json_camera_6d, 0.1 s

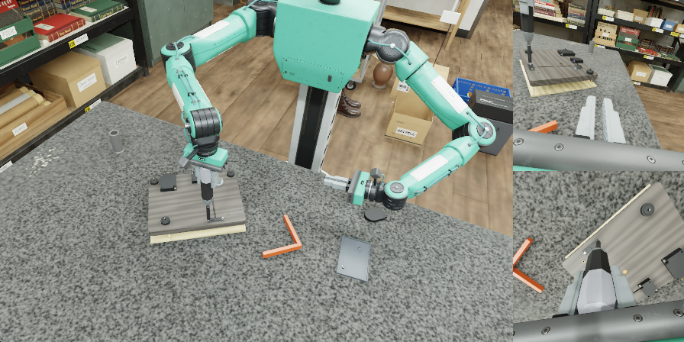R -143 30 1044, -6 72 69, -94 -26 19, 32. L 235 31 1176, -91 -21 35, 40 -64 66, 9. Base. Camera 1751, 6 -72 -69
{"right": {"position": [-0.143, 0.030, 1.044], "rotation": [-0.322, 0.638, -0.699, -0.945, -0.265, 0.194], "gripper": 0.032}, "left": {"position": [0.235, 0.031, 1.176], "rotation": [-0.081, -0.741, -0.666, 0.403, -0.636, 0.658], "gripper": 0.009}, "base": [0.000, 0.000, 0.000]}

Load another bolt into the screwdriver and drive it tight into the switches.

{"right": {"position": [-0.144, 0.029, 1.043], "rotation": [-0.322, 0.637, -0.700, -0.945, -0.265, 0.193], "gripper": 0.022}, "left": {"position": [0.235, 0.031, 1.176], "rotation": [-0.080, -0.741, -0.666, 0.403, -0.636, 0.659], "gripper": 0.010}, "base": [0.000, 0.000, 0.000]}
